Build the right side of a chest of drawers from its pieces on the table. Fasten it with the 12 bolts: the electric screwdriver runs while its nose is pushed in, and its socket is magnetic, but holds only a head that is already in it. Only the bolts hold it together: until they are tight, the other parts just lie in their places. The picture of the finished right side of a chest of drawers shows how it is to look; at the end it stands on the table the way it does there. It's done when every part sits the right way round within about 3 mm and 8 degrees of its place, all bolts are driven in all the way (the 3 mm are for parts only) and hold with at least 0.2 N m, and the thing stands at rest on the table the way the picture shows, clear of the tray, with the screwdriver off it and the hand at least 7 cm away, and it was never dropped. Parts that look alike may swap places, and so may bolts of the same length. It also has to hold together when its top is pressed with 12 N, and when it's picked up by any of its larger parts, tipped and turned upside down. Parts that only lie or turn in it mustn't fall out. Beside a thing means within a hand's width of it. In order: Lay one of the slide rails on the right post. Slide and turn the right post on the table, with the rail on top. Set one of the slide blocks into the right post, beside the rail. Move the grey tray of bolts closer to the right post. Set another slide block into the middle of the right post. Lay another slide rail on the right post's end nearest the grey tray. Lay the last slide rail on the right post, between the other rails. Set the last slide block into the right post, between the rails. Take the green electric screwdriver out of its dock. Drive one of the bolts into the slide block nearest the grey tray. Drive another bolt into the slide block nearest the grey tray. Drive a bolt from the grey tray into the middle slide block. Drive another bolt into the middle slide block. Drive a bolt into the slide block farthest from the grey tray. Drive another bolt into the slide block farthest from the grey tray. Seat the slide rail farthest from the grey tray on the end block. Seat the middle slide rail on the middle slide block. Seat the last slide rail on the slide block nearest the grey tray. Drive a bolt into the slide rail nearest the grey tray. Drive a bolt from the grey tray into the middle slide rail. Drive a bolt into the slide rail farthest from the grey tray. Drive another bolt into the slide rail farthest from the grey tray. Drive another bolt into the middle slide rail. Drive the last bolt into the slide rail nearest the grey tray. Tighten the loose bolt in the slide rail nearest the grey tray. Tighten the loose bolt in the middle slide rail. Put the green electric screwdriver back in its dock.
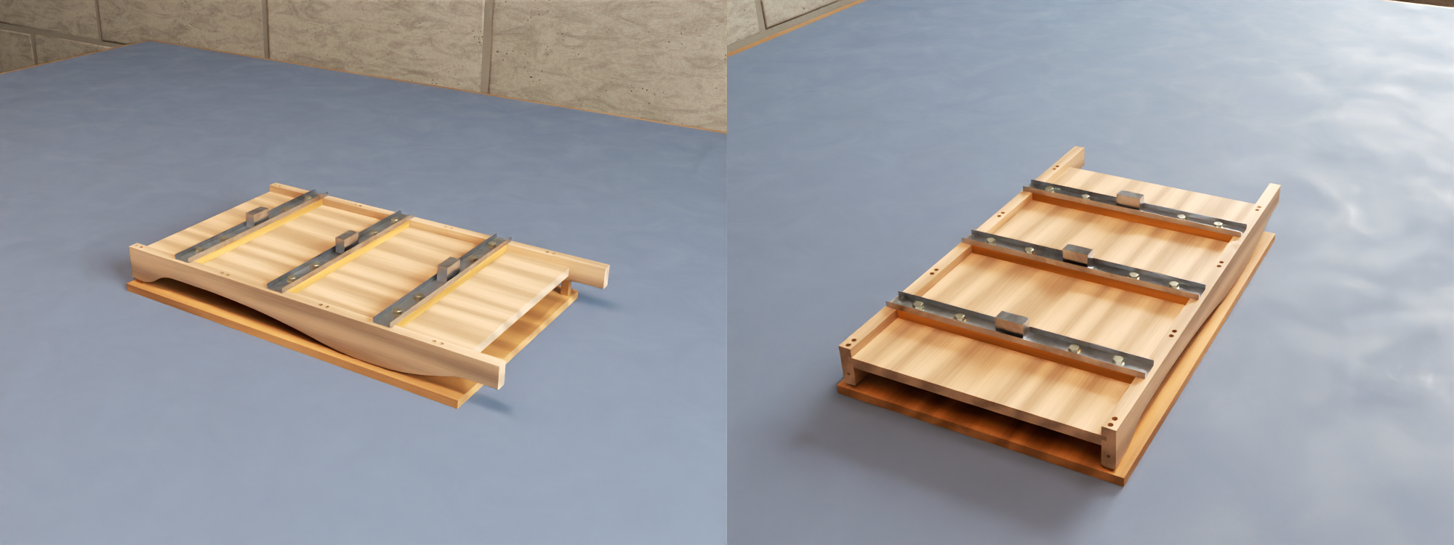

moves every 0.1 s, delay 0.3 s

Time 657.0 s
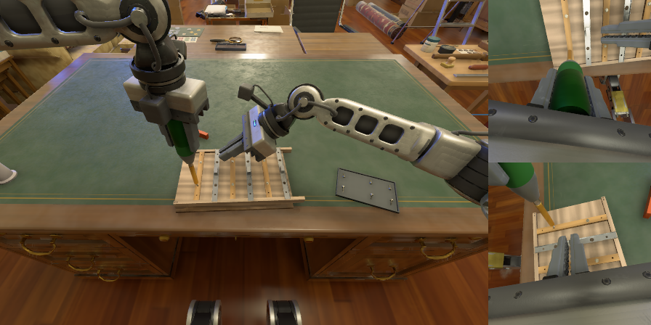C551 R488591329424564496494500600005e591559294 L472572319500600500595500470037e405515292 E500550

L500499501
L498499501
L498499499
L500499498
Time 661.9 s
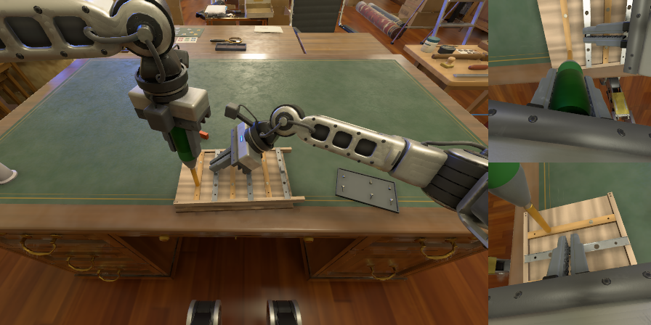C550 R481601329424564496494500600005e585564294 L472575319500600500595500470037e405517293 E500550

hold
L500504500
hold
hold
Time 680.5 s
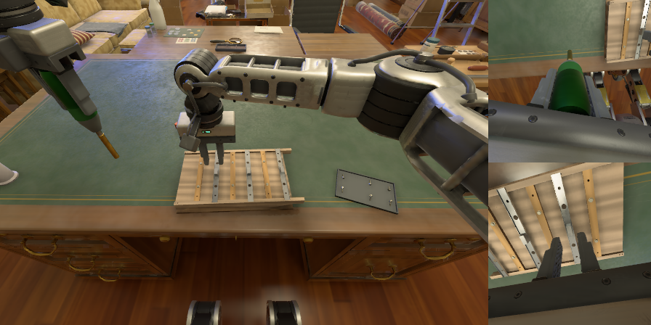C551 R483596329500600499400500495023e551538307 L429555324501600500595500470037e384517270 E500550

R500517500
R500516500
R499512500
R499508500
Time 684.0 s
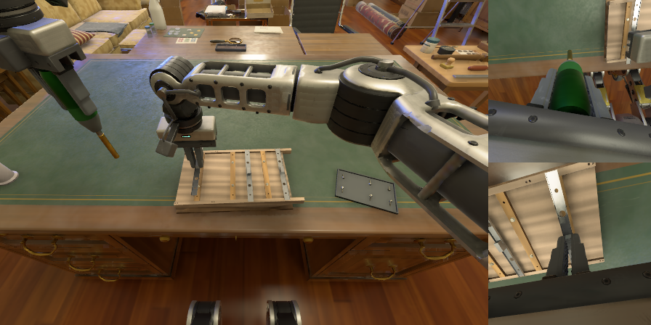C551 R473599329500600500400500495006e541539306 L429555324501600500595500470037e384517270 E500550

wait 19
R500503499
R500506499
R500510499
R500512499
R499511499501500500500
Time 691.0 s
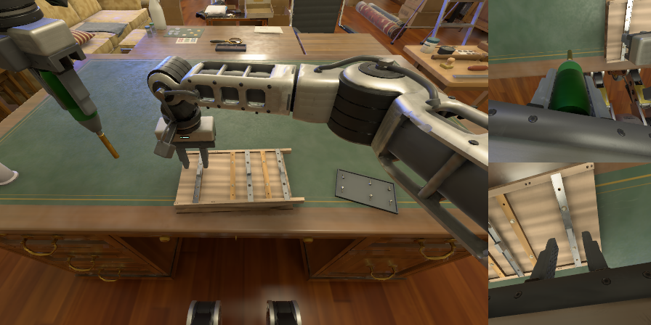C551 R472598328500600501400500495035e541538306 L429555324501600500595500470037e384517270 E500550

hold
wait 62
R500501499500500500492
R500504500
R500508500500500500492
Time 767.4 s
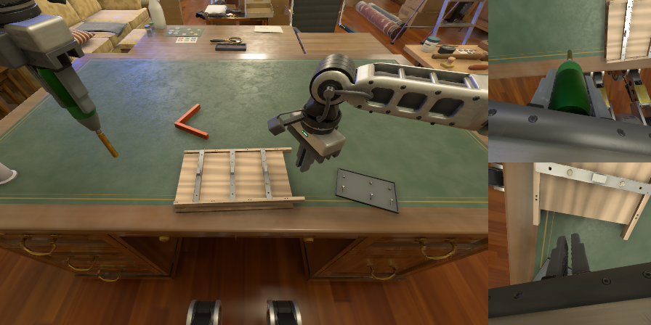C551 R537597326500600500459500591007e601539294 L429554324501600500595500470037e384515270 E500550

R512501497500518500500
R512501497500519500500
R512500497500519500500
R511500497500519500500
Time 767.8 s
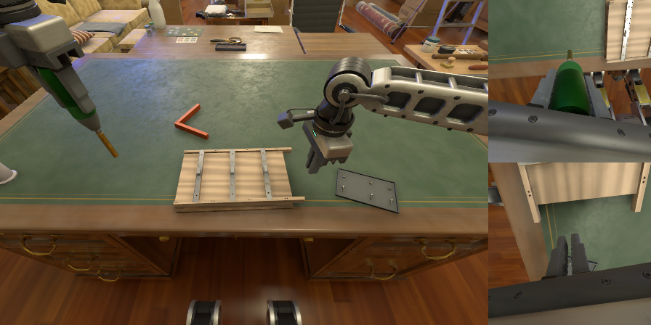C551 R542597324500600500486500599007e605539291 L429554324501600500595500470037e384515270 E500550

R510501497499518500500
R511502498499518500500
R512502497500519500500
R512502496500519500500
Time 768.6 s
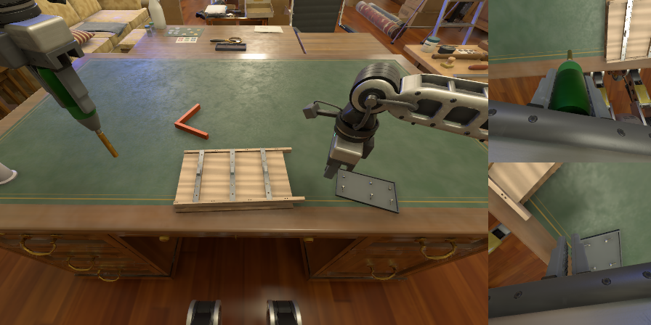C551 R552598322499600500542501591007e612540283 L429554324501600500595500470037e384515270 E500550

R511502497500519500500e507496491
R511501497500519500500
R511501497500518500500
R511502497500518500500
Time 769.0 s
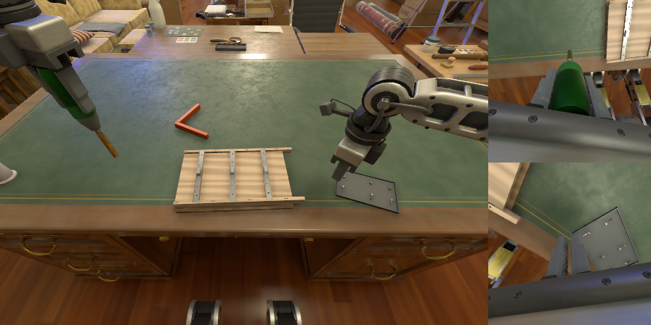C551 R557599321500600500566500575007e616540280 L429554324501600500595500470037e384515270 E500550

R511501497500519500500
R512501497499519500500
R513501496499519500500
R514502497500519499500
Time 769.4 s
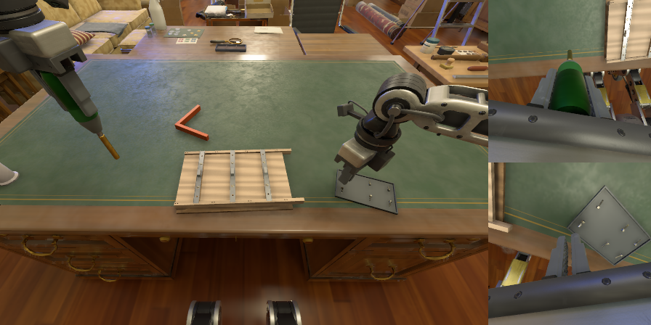C551 R563601320500600500587500550007e619540275 L429555324501600500595499470037e384516269 E500550

R513502497500518499500
R512502498500518500500
R511501498500519500500
R511501497500519500500
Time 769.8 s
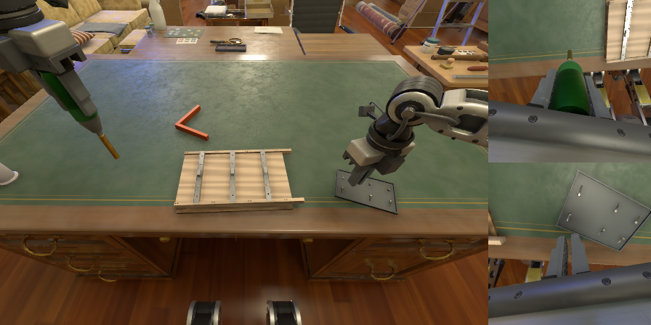C551 R568602319500600499596500527007e621540272 L429555324501600500595500470037e384516269 E500550

R512500496500519500500
R512501496500519500500
R512502496500518499500
R512502497500518499500
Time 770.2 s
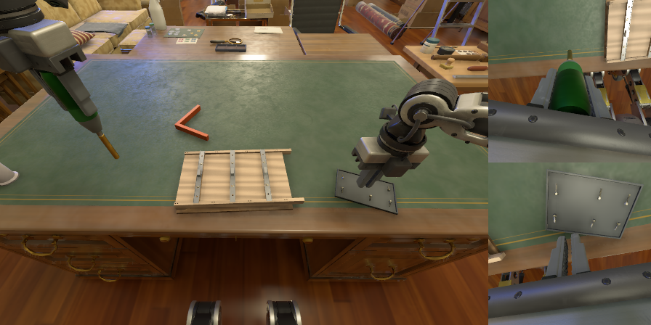C551 R573602318500600499600500499007e623540268 L429555324501600500595500470037e384516269 E500550

R512502497500518500500
R512505498500517500500
R510509498500514500500
R507513499500510500500
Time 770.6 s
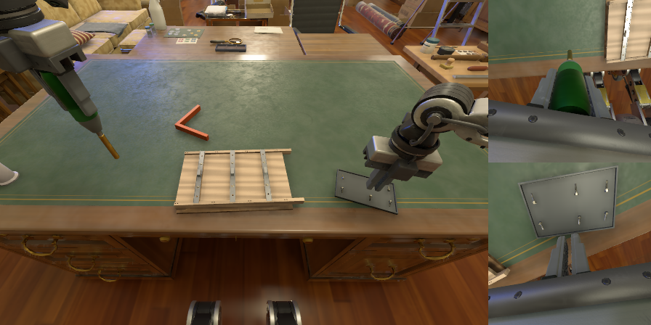C551 R578603316500600499596500471007e626539264 L429555324501600500595500470037e384516269 E500550

R504516499500507500500
R501515499
R500512499
R499507501
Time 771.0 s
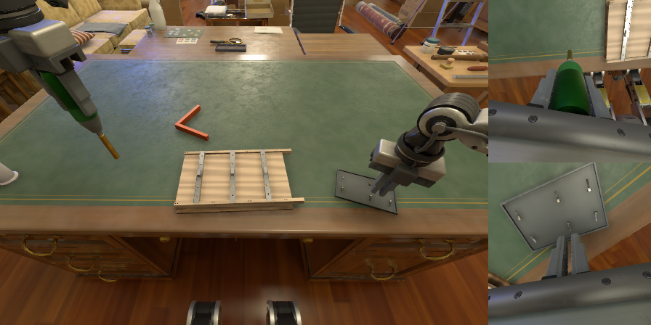C551 R582607316500600499588500453007e627540261 L429555324501600500595500470037e384516269 E500550

hold
hold
hold
hold
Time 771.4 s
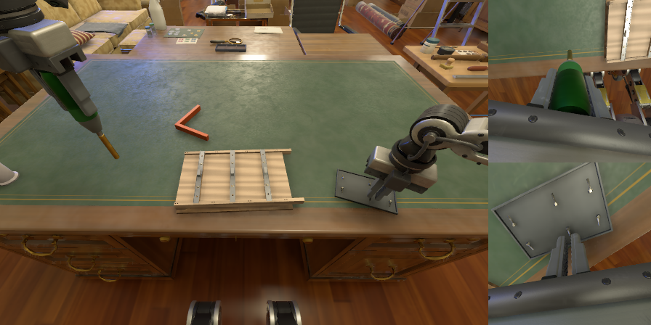C551 R582612316500600499587500452007e626541261 L429555324501600500595500470037e384516269 E500550

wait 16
R501502499500499500500
R501505499500498499500
R501508500500497499500
R500509500500496500500
R500508500
R500506500500499500500
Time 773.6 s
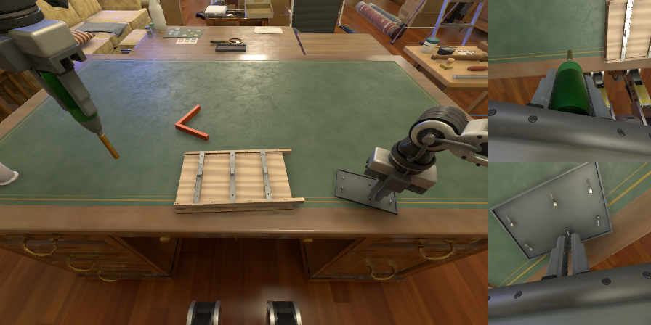C551 R582613316500600499588499453007e626541261 L429555324501600500595500470037e384516269 E500550

R500504500
R501502500
R501501499
hold
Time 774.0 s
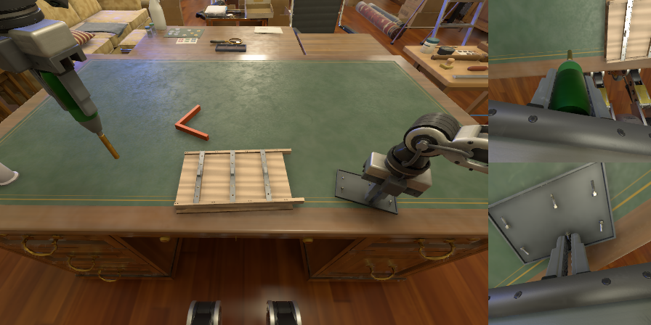C551 R582616316500600499590499456007e626543262 L429555324501600500595500470037e384516269 E500550

hold
R500500500500500500493
hold
hold
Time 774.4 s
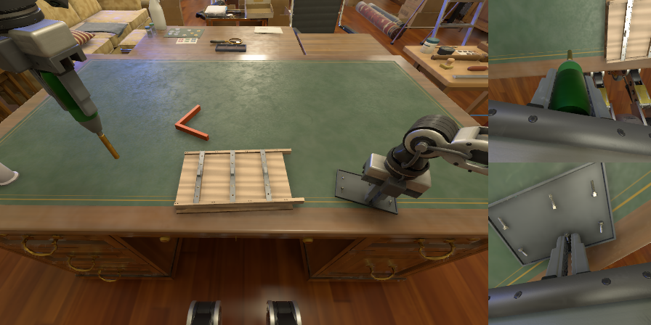C551 R582617315500600499590499456007e626543262 L429555324501600500595500470037e384516269 E500550

hold
hold
hold
hold
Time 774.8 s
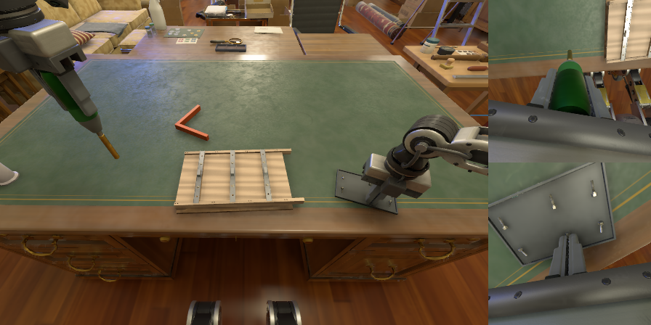C551 R582617315501600499590499456001e626543262 L429555324501600500595500470037e384516269 E500550

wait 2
R500498500
R499494500
R499490499
R500487499
R500487500
R500490500
R500494500
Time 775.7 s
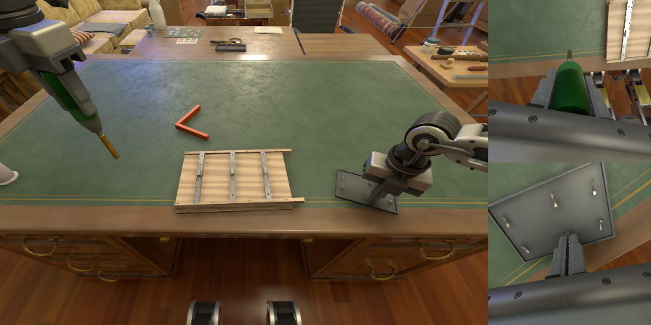C551 R582614315501600499590499456001e626542261 L429555324501600500595500470037e384516269 E500550

hold
hold
hold
hold
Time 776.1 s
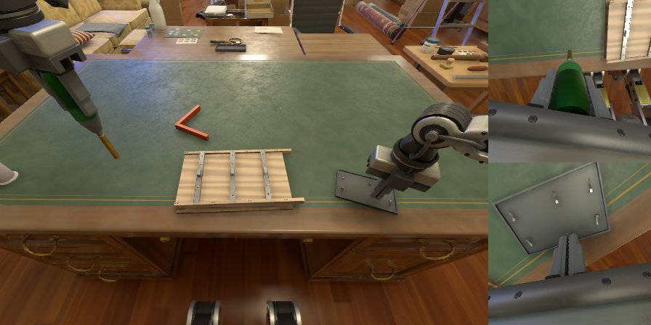C551 R582610315501600499590499456001e627541261 L429555324501600500595500470037e384516269 E500550

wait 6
R500498500 L503499500
R500493500 L510499501
R499488500501498501500 L520499501
R496484502503496502500 L530499501
R492484504505494504500 L540498501
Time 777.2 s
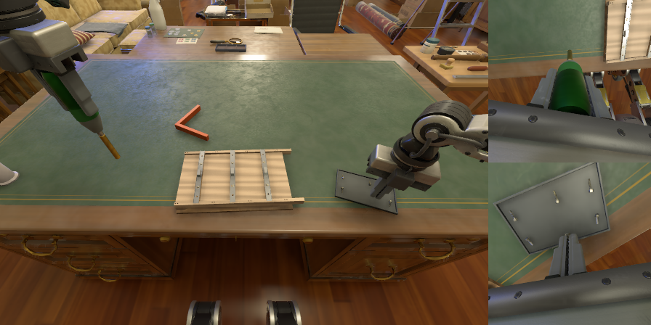C551 R582609315500600499590499456001e627541261 L430555324501600500595500470037e384516270 E500550

R488488505507491505500 L549498502
R485492506508489507500 L554498503
R482495507510488508500 L556497502e535488528
R482497507510487508500 L555496500
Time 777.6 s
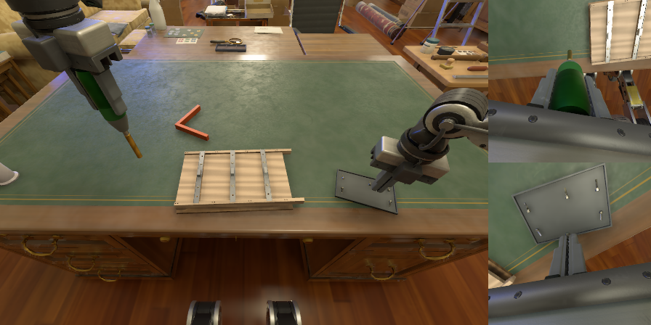C551 R579603316496600504593505463001e627539259 L445555325500600500595500470037e390514277 E500550

R483498507510486508500 L555496499
R483498507511486508500 L555496500
R482498507511487508500 L554497502
R482498506510487508500 L553498503
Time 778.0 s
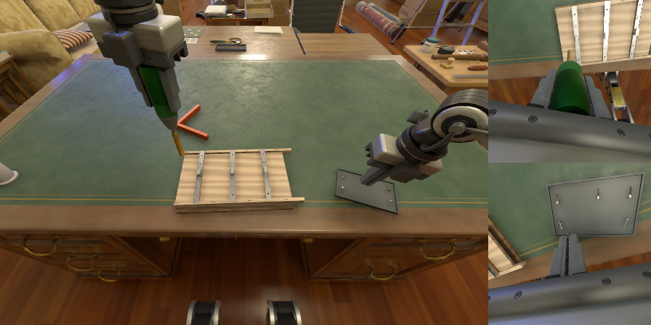C551 R572600319483597516597520483001e628538257 L469554325500600500595500470037e404509289 E500550

R482498506510487508500 L553499503500500500500
R482498506511487508500 L551498503
R482498506511487508500 L546497502e543495506
R482497506510486508500 L537497501
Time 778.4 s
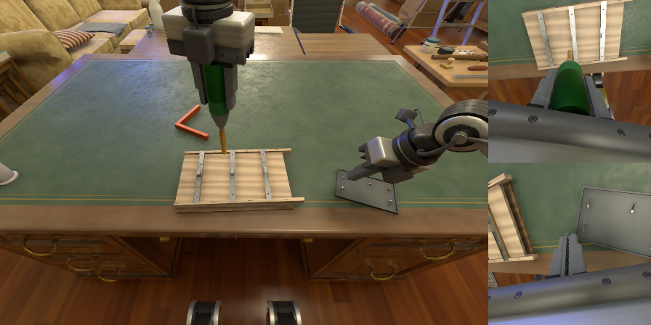C551 R564600322467591526595532507001e629539254 L493553327500600500595500470037e424506299 E500550

R482497506510486508500 L525498501
R482497505510487508500 L514499501
R482497504510487508500 L506498500
R482497503511487508500
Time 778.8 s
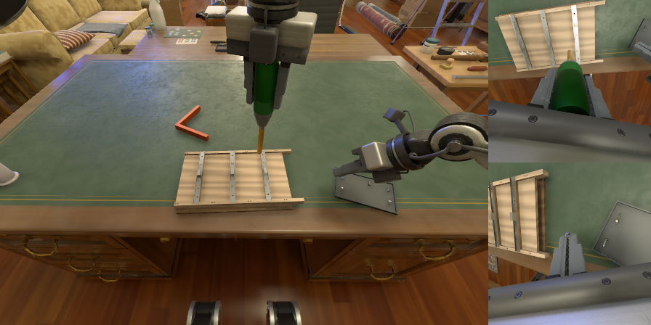C551 R556599325451581531586540531001e629540254 L511553327500600500595500470037e443505302 E500550

R482497503511486508500
R482497504510486508500
R482496504510487508500
R482496504511487508500
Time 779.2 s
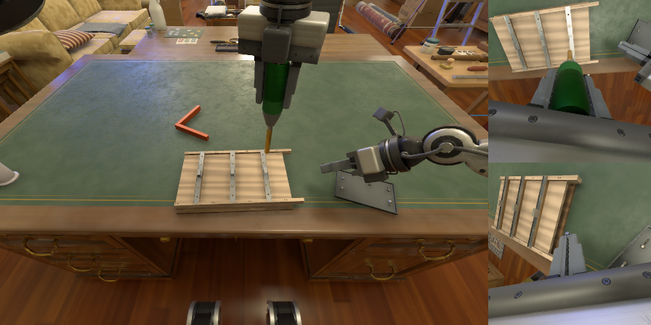C551 R548598326435570531573543554001e628542255 L514553327500600500595500470037e447505302 E500550

R482497504511486508500
R481498504511486508500
R481498503511487507500
R482497502511487507500
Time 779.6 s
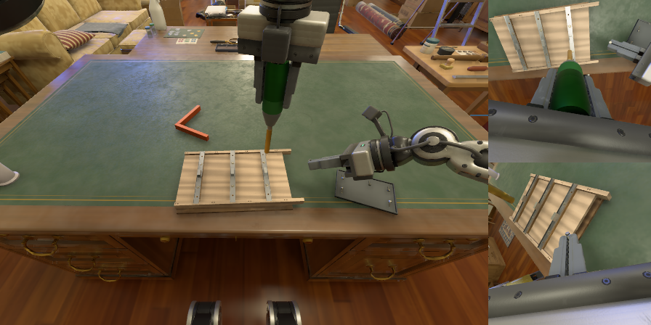C551 R540597328422556526554541573001e626547258 L514553327500600500595500470037e447505302 E500550

R483496503510486508500e489516512
R484496502510486508500
R484497501511487508500
R484498500511487508500
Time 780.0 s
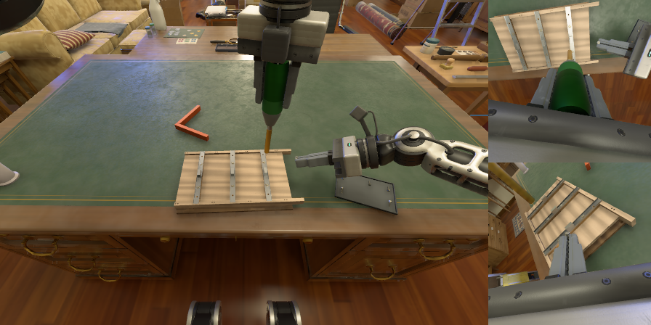C551 R532595329411543517533534588001e622555262 L514553327500600500595500470037e447505302 E500550

R484497501511487507500
R483498501510486507500
R483498502510486508500
R484497502510488508500
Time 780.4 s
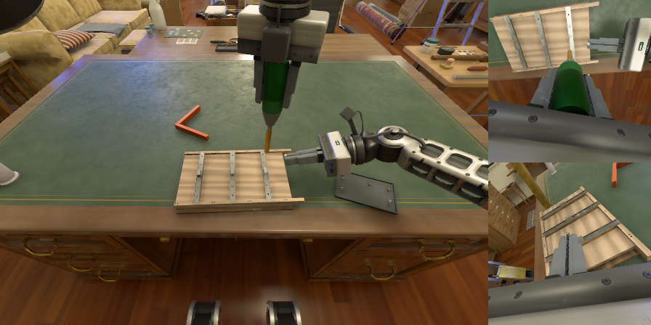C551 R525594330405530504511522597001e616562267 L514553327500600500595500470037e447505302 E500550

R487498502509489506500
R490498501507491504500
R493499501504494503500
R496499500503497502500
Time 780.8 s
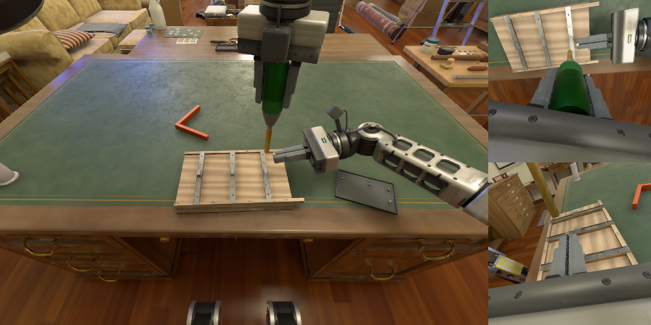C551 R518593330403519489490507599001e607569274 L514553327500600500595500470037e447505302 E500550

R498499500
hold
hold
hold
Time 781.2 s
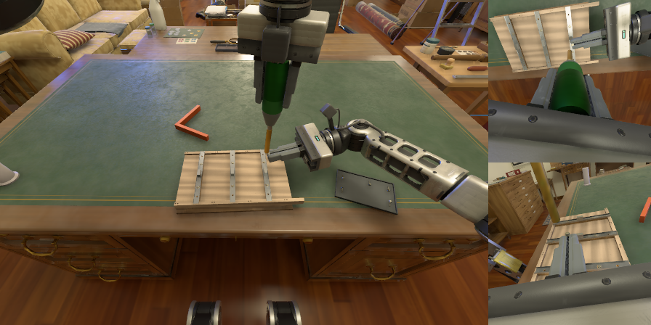C551 R515593331403516482482500598001e602571278 L514553327500600500595500470037e447505302 E500550

hold
R500500500500499500500
hold
hold
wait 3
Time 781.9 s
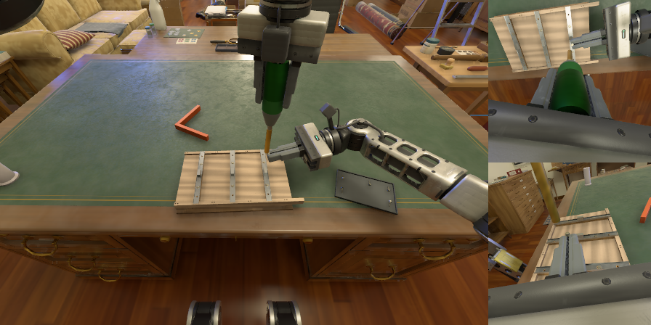C551 R515593331403516481481500598001e602571278 L514553327500600500595500470037e447505302 E500550

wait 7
L501500501
L502501502
L503502504
L503503506
L503503506
L502502504
L502502502
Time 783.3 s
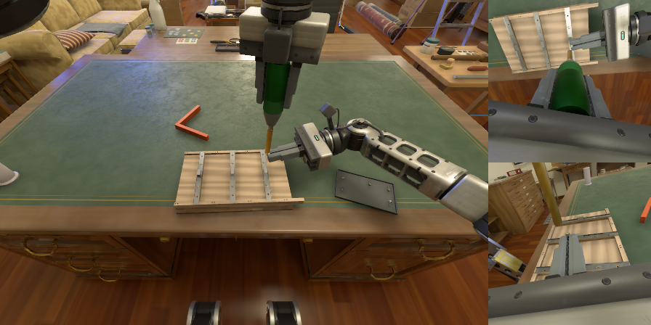C551 R515593331403516481481500598001e602571278 L514554328500600500595500470037e448506302 E500550

L501503501
L500503501500504500500
L499502500500512500500
L499500500500517500500
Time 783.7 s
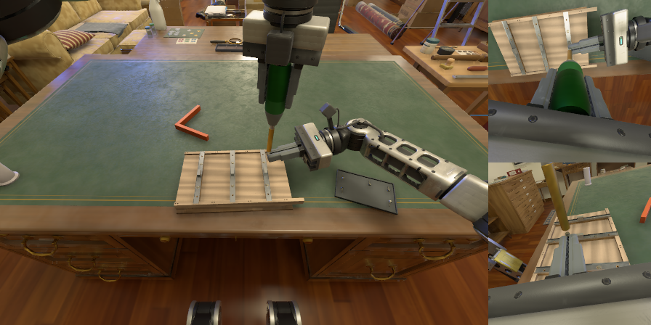C551 R515593331403516481481500598001e602571278 L515556330500600500595500470037e449507303 E500550

L499500500500519500500
L500500499500519500500
R500499500 L500500499500519500500
L500500500500520500500
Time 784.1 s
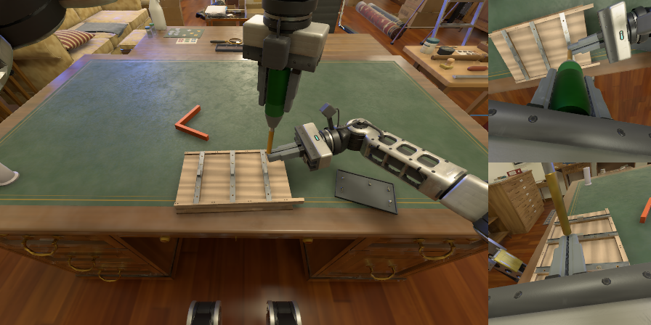C551 R515593331403516481481500598001e602571278 L515557331500600500590500456037e449508303 E500550

L500499501500520499500
L500499501500519500500
L500499501500519500500
L499500500500519500500
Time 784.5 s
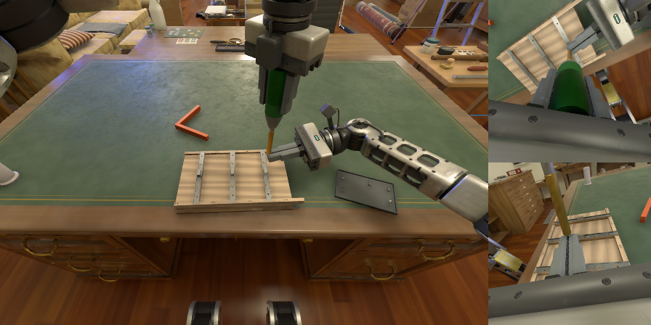C551 R515593331403517481481500598001e602571278 L515557331500600500573500432037e449509303 E500550

L499500499500519499500
L500500499500519500500
L501499500500519500500
L500500500500519500500
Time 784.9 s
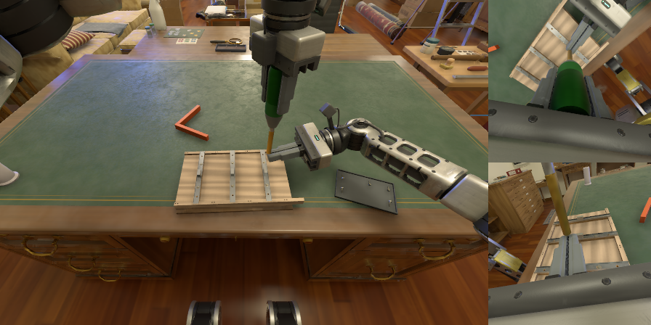C551 R515593331403516481481500598001e602571278 L515557331500600499550499413037e449510304 E500550

L499500500500519499500
L499500500500519500500
L500500500500519500500
L501500500500519500500
